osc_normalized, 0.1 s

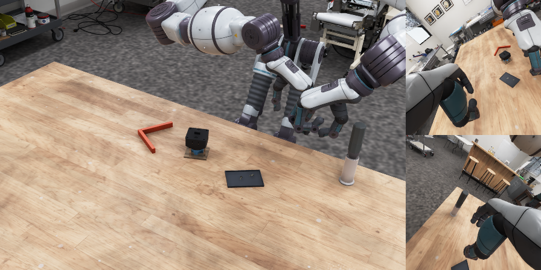R 622 293 997, -1 -2 -100, 8 100 -2, 66, tips 21 14 154, 33 101 155, 9 101 155. L 830 428 1074, 0 0 -100, -34 94 0, 6, tips 24 -39 133, 26 -77 136, 9 -54 93. Base. Camera 1772 676 1699, -71 -42 -56, -52 85 3

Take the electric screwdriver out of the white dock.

[-0.046, 0.138, 0.011, 0.001, -0.002, 0.012, -0.11, 0.000, 0.000, 0.000, 0.000, 0.000, 0.000, 0.000, 0.000, 0.000, 0.000, 0.000, 0.000, 0.000, 0.000, 0.000, 0.89, 0.000, 0.000, 0.000, 0.000, 0.000, 0.000, 0.000, 0.000, 0.000, 0.000, 0.000, 0.000]
